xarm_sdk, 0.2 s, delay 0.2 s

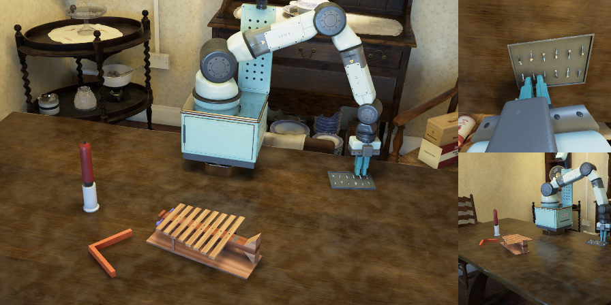R -36 471 25, 5 2 -100, 27 -96 0, 11. Camera 1684 339 1072, -84 -16 -51, -21 98 4
arm.set_servo_cartesian([-35.6, 471.0, 25.2, -179.8, -3.2, 15.7])
arm.set_gripper_position(103)

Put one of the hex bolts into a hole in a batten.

arm.set_servo_cartesian([-36.6, 471.2, 19.8, -179.8, -3.3, 15.7])
